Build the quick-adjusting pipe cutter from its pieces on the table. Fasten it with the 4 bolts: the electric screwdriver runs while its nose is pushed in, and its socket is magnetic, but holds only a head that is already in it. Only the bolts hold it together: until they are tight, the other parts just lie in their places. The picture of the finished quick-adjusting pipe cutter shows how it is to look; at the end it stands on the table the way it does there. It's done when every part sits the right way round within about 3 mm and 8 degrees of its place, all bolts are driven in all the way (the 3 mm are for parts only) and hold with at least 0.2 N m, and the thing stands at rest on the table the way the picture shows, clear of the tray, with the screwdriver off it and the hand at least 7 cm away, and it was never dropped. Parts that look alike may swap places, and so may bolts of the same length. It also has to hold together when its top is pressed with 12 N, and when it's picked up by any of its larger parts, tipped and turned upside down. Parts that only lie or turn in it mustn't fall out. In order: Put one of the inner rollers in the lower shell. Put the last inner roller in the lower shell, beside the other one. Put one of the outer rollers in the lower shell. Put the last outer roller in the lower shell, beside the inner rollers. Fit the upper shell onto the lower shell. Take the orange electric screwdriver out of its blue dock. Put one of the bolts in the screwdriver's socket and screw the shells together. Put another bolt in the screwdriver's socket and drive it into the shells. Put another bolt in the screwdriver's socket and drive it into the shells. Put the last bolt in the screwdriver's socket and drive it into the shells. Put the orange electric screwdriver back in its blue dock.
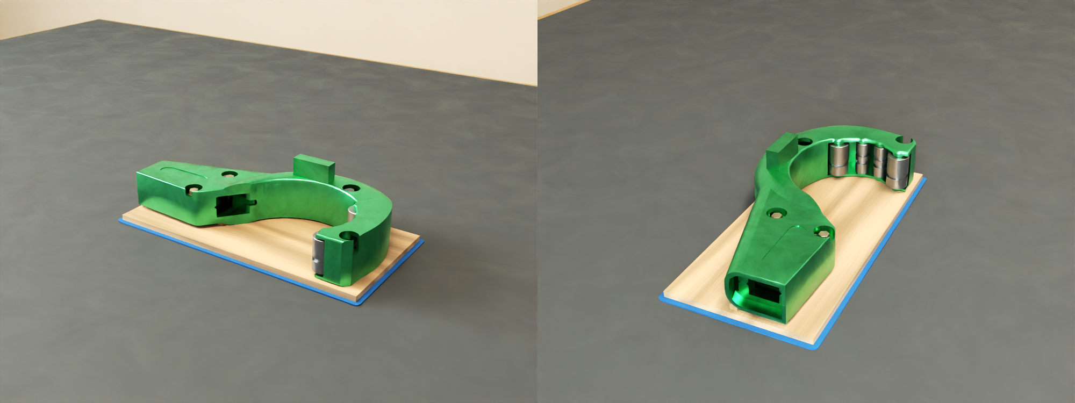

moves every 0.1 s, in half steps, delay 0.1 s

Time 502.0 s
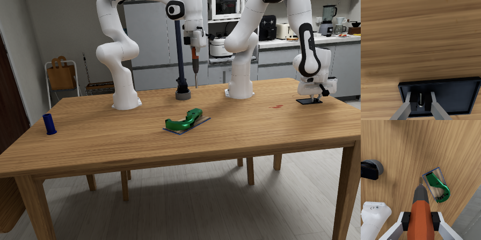C523 R519554584501600500534500406031e416467636 L684631594499600500400499500010e628485610

hold
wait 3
L498500500500500500490
hold
hold
hold
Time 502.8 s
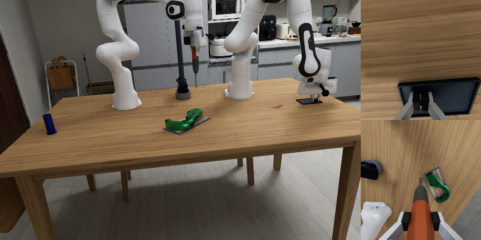C523 R519554584501600500534500406031e416467636 L684631594499600500400499500003e628485610

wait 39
L502494500
L502486500
L502468500
L500448498500498500500
L483444481506494500500
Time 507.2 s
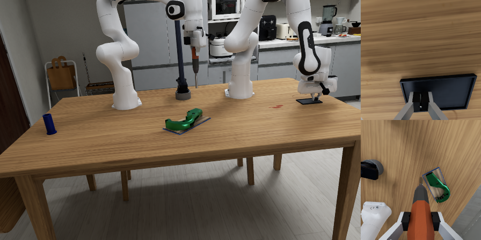C523 R519554584501600500534500406031e416467636 L684627594499600500400499500003e623481613

L449464456516486501500
L424484437524480501500
L416490431526478503500
L414490433524478505500
L414490437524478505500
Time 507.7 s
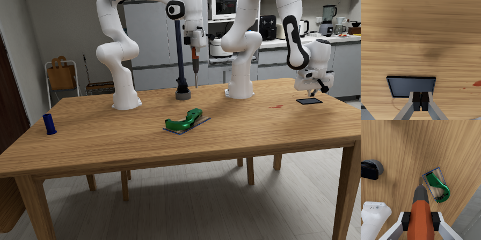C523 R519554584501600500534500406031e416467636 L668619581497599516401500484003e608477610

R500498500 L412494441524478507500
L410496441524476509500e463508471
L408498441524476511500
L406498441524476511500
L404496449524476513500
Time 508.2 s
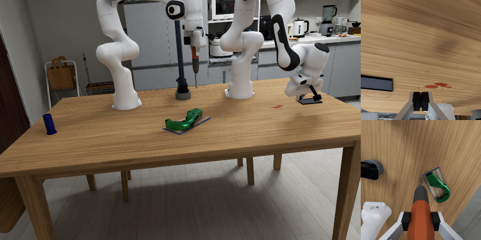C523 R519554584501600500534500406031e416467636 L644618566486593535408500462003e599479602

L401490459524476513500
L397488469522474515500
L391490474521474517500
L387492480521474519500
L388496486521474519500
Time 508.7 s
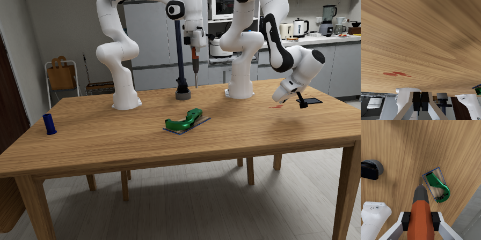C523 R519554584501600500534500406031e416467636 L617615557466581548419501442003e594482598

L390496492519474521500
L390494500517472521500
L392490504517472523500
L394488509517472525500
L395488515515472525500
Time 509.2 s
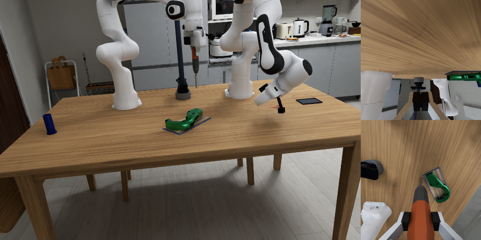C523 R519554584501600500534500406031e416467636 L587613556442564550435500424003e591483596

L399490525515472525500
L403490533515472525500
L407490539513472526500
L409490543511472526500e488494508
L406492551509470526500
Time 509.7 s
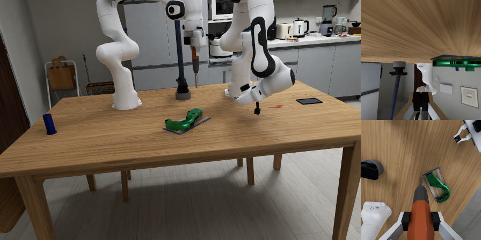C523 R519554584501600500534500406031e416467636 L561610565419542541455500411003e588482598

L406492553509470526500
L410490553507472526500
L416490545505476524500
L423492536503478520500
L429496528504484514500
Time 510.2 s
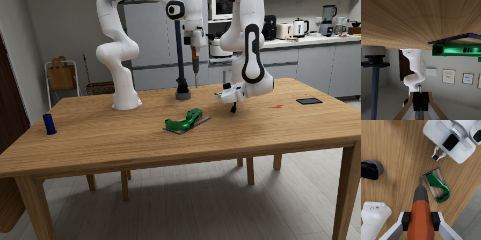C523 R519554584501600500534500406031e416467636 L537608578405520522477500403003e584482598

L433502522502490508500
L439504516500494504500
L446504510
L458502507
L470500505
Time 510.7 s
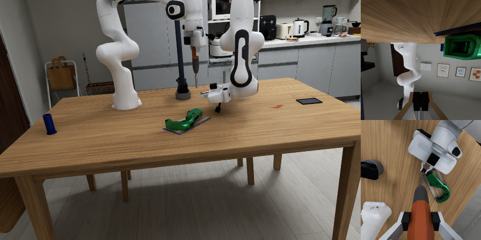C523 R519554584501600500534500406031e416467636 L520608583402514516484500401003e578483597

L484498501
hold
hold
hold
hold
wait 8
